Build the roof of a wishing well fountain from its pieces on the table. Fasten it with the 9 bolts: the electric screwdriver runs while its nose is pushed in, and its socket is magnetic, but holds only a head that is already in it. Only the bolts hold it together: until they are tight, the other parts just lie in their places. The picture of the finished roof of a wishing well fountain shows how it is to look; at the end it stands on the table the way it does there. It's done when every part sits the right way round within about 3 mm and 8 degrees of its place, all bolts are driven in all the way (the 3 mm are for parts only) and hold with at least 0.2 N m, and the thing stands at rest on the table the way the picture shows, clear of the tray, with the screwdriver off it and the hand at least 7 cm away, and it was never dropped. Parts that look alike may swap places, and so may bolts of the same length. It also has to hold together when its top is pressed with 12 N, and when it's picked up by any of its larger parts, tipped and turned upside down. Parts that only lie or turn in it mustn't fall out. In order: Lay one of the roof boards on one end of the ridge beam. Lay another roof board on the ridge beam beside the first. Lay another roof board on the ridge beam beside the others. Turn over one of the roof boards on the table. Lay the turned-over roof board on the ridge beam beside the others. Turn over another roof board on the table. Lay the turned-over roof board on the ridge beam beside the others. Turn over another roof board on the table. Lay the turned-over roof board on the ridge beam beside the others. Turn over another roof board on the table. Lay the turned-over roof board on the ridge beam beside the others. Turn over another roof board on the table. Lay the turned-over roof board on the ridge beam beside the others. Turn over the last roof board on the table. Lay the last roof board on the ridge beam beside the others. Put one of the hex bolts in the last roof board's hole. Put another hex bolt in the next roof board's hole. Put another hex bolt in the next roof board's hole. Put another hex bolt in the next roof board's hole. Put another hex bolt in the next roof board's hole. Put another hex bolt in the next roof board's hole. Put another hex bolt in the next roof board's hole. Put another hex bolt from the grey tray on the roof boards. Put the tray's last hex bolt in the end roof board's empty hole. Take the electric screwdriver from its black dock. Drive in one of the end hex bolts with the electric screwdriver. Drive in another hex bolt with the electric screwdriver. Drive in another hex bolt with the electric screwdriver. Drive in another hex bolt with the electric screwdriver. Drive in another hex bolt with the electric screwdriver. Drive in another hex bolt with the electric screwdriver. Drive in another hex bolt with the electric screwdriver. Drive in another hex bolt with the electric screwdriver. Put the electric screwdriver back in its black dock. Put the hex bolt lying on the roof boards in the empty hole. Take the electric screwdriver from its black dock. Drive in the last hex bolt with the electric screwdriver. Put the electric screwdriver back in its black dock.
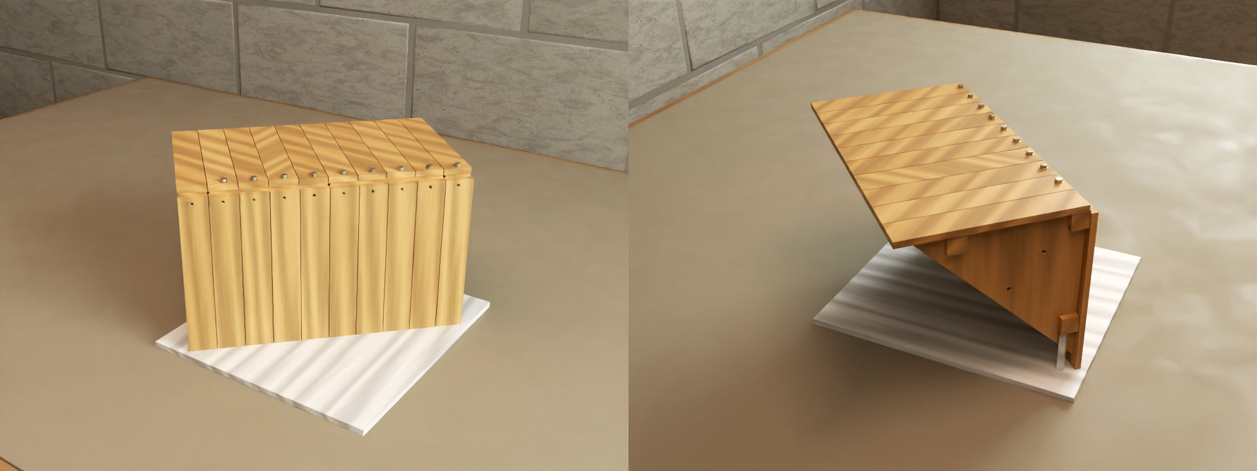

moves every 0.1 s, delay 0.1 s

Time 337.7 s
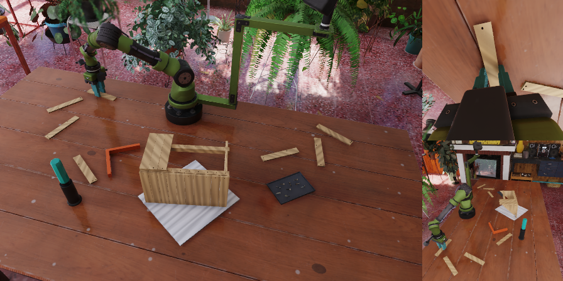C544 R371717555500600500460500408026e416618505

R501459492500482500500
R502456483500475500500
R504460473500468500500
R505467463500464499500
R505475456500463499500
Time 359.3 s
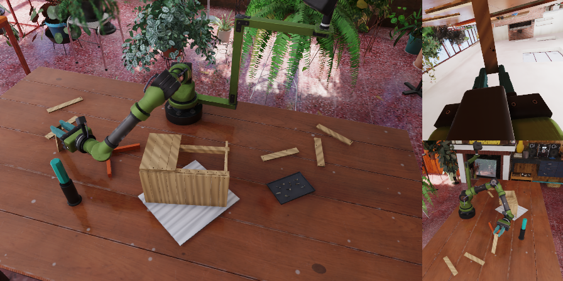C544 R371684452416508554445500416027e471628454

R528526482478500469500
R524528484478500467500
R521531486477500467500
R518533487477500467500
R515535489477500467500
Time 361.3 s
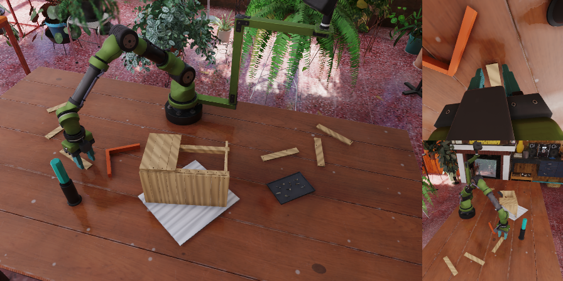C544 R386712442501600499446500416041e433612486

R472487520
R474491519500500500503
R479495515
R485497511
hold
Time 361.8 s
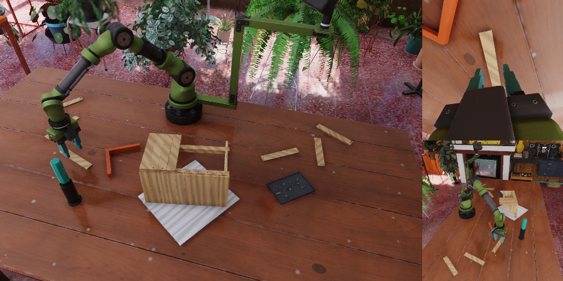C544 R375708449501600499446500416044e428613491

R498500502
hold
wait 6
R500504500500500500503
R499511501
R499518502500500500495
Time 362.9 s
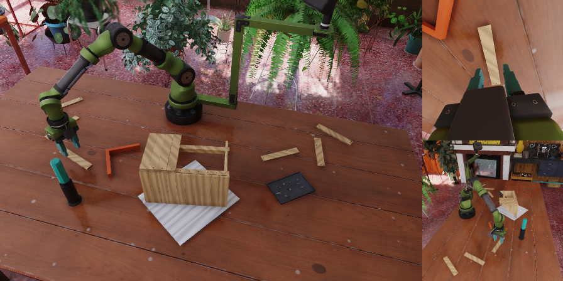C544 R374710449501600499446500416044e427614491

R499520502
R499518501500500500491
R499514501
R499508501
hold
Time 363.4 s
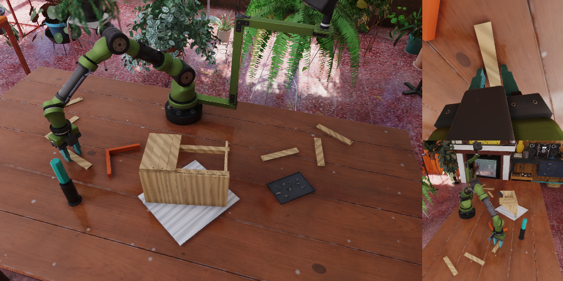C544 R373719450501600499446500416038e424617489

hold
R500500499500500500484
hold
hold
hold
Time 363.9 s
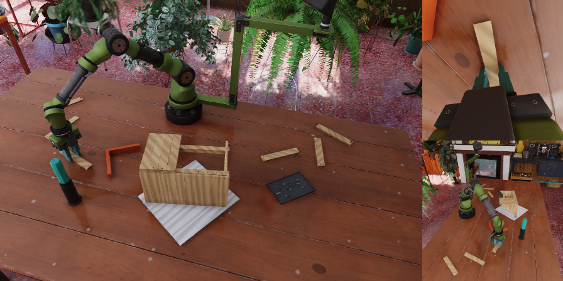C544 R373719450501600499446500416026e424618489

R501500500500500500493
R500500500500500500504
R500500500
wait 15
R500497500500502500500
R500486501500508500500
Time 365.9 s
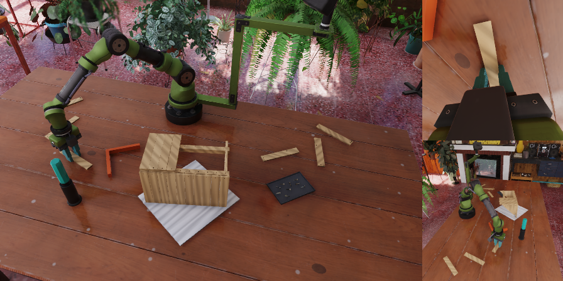C544 R373719450501600499445500416026e425617489

R500473501500516500500
R499461500500523500500
R499453499500528500500
R503449498500531499500
R507449497500534499500
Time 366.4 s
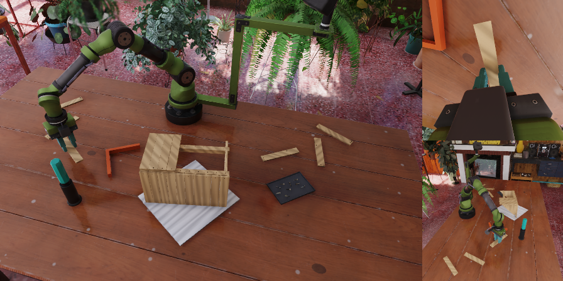C544 R373700450500600499418500443026e433609491

R513453494501537499500
R520459492501539500500
R528466490500539500500
R533473489500539499500
R537480487500539499500
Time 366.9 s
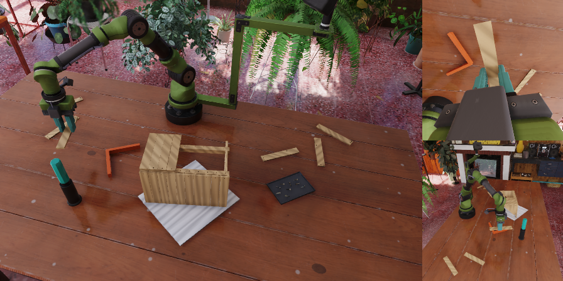C544 R384677447501600499401501511026e446600492

R540484486500539500500
R541486484500539500500
R542488483500539499500
R543490484500539499500
R543491486500540499500
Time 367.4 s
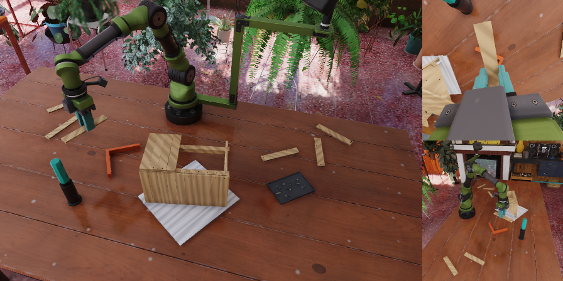C544 R407669440501600499433501574026e460594495

R543491486500540499500
R543492486500539500500
R543494485500539500500
R543496484500540499500
R544499483500540499500
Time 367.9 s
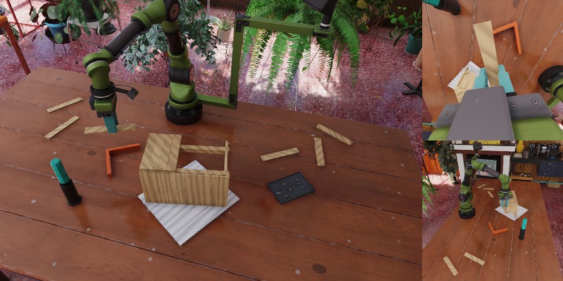C544 R431665433500600499501501600026e469592499

R544500482500539500500
R544502483500539500500
R544504484500540499500
R544505484500540499500
R543505484500540500500
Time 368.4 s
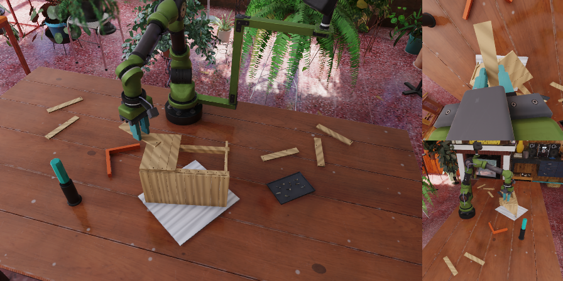C544 R455666425501600500568499573026e475592498

R543505485500539500500
R542505485499538500500
R539506485499536500500
R535508487500532500500
R525510491500522499500
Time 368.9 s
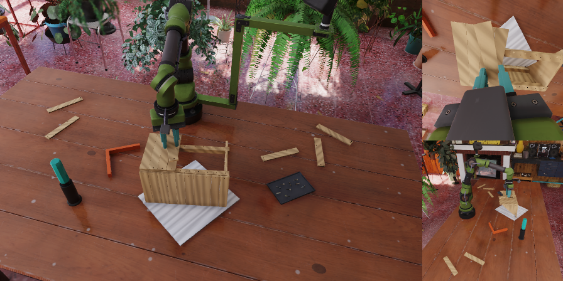C544 R478669418500600500599500513026e482594493

R515511495500513499500
R506507498500506500500
hold
R500500500
hold
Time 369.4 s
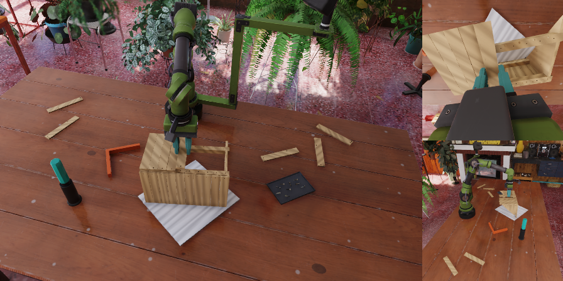C544 R484673417501600500600499495026e484595492

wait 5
R499503500
R499506500
R499508501
R499507501
R499504501
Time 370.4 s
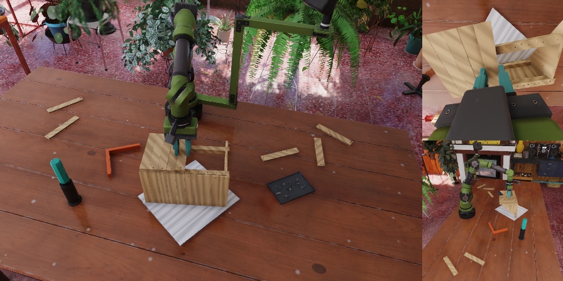C544 R483676417501600500600499495026e484595491

R498501500
hold
R499500500
R500500500499500501500
hold
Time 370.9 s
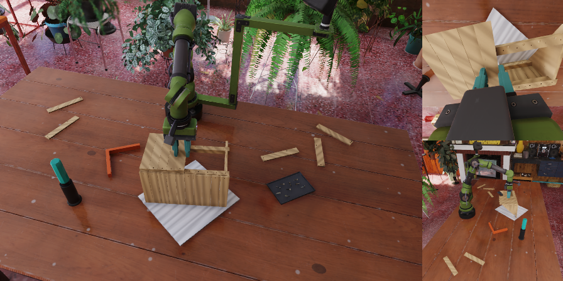C544 R483676417500600500600500495026e484595491

hold
R500500500501500500515
R500500500501500500505
R500500500500500500500
hold
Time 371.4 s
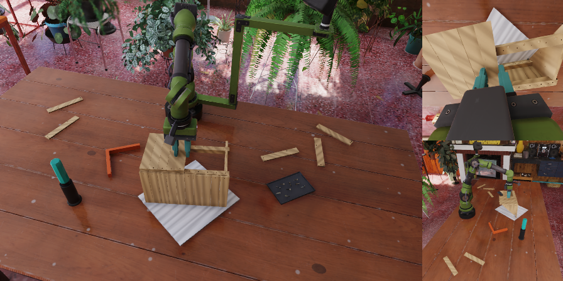C544 R483676417500600500600500495026e484595491

hold
hold
R500500500500500500507
R500495500
R500488501500500500513
R500484501
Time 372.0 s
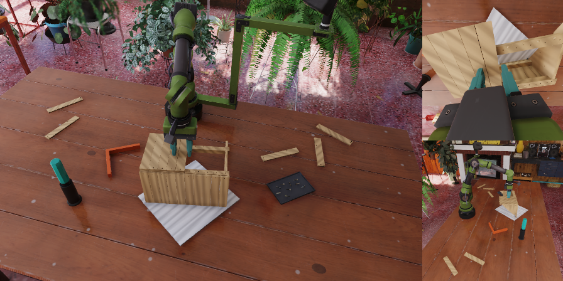C544 R483674417500600500600500495044e484594492

R500484501
R500488500
hold
hold
hold
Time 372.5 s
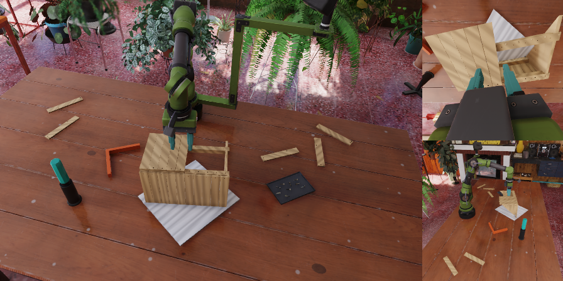C544 R483669417500600500600500495044e483594493

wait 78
R502496501500497500500
R506488502500491500500
R511486503500482500500
R516491506500472500500
R520496508501466500500
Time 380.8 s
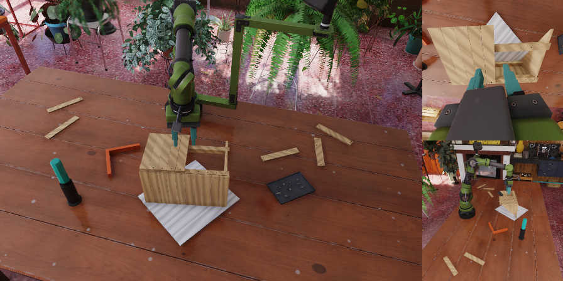C544 R487664419500600500598500521044e483593496

R522499509501463500500
R522500509500462500500
R521501508500462500500
R520502508501462500500
R520502509501462500500
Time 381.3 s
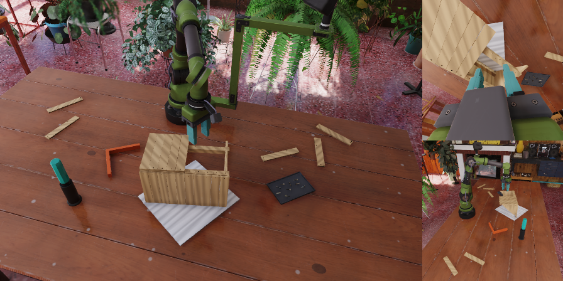C544 R499665424500600500560500580044e483592499

R521502509500462500500
R522502509500462500500
R522502509500462500500
R522503509501462500500
R521504508501462500500
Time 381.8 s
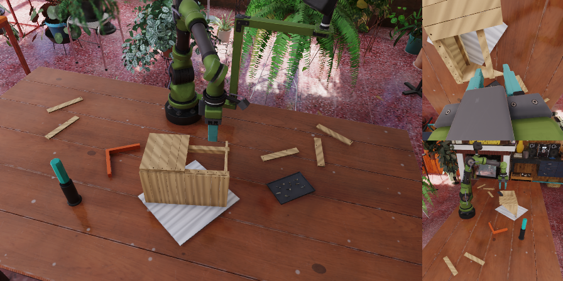C544 R510666430500600500492500600044e484591501

R521504507501462499500
R521503508500462499500
R521503509500462500500
R521502509500462500500
R521502509500462500500
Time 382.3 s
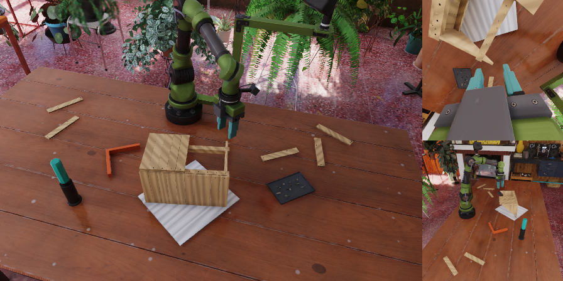C544 R522667436500600500423500564044e485591501

R521502510500462500500
R521503510501462500500
R522503509501462500500
R523503509500462500500
R522503508500462500500
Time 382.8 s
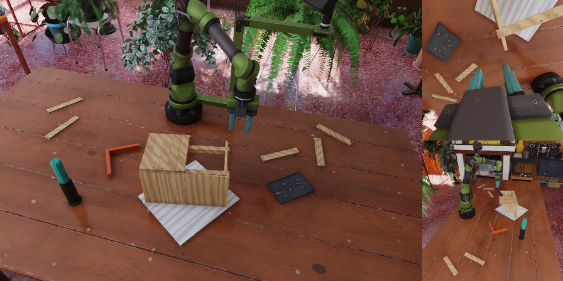C544 R533669441500600500400500505044e487592501

R521502507500462500500
R522502507500463500500
R522503509500463500500
R521504510500462500500
R521504509500462499500
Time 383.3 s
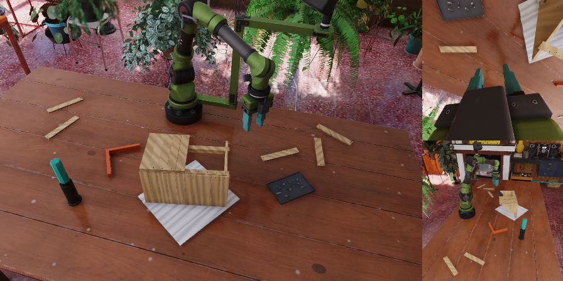C544 R544671446500600500421500438044e490593498

R521505508501462499500
R521506508500462500500
R521509508500462500500
R522512508500462500500
R522517509500463500500
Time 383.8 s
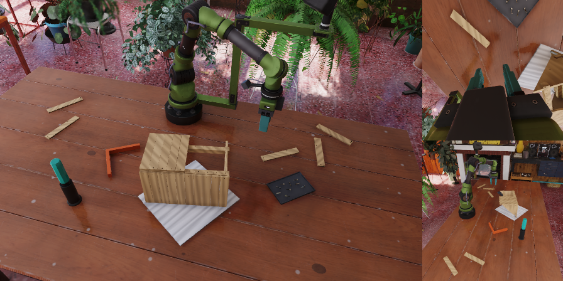C544 R555675451500600501482501402044e494596493

R521524509500464500500
R517530507500469500500
R512533505500478500500
R507534504500487499500
R502534502500494499500
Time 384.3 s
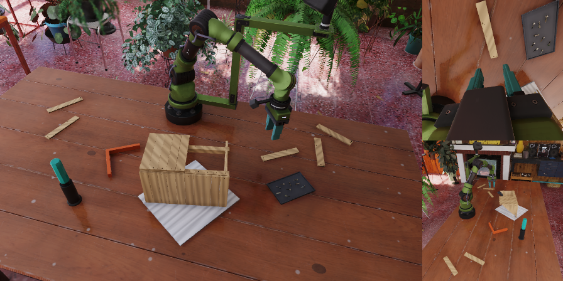C544 R563691455500600501531501405044e500601486

R500534500500498500500
R499533500
R499529500
R499524500
R499516500
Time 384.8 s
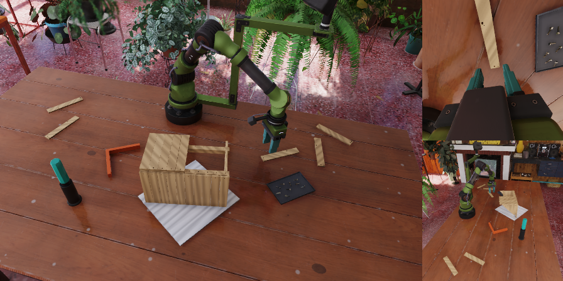C544 R563708455500600501532501405044e504607480

hold
R500501500
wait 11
R499501499500500500497
R495506497
R490513496500500500504
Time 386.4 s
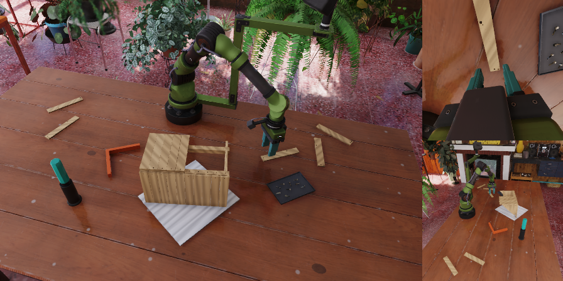C544 R562710455500600501532501405042e504607479

R488517495
R489518495
R493516497
R497513499
R499508500
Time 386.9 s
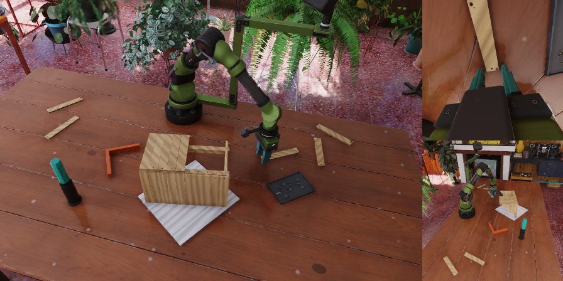C544 R557719452500600501532501405038e504610476

hold
hold
R501499500500500500487
hold
R500500500
hold
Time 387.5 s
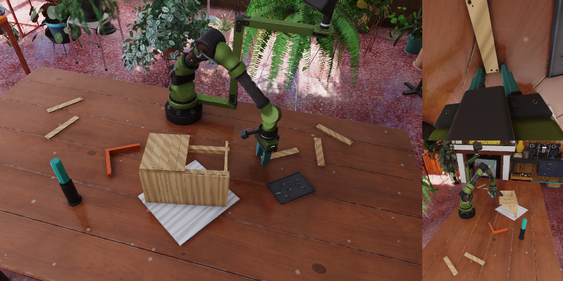C544 R557719453500600501532501405027e504610476

hold
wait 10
R500496500
R501485501499501504500
R502473503499504509500
R503463510498511516500
